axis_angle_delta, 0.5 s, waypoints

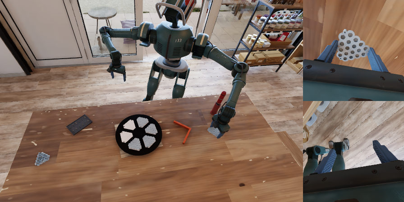R 341 -320 122, 0 0 -100, 5 -100 0, 92. L 502 473 75, 0 0 -100, 79 62 0, 74. Base. Camera 1175 250 983, -62 -21 -75, -36 93 4

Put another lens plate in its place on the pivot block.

right position: 0.0 0.0 0.0
left position: 7.8 -18.8 0.4; rotation: -0.03 -0.02 -1.00 10.2; gripper: 6.9
base: 0.0 0.0 0.0
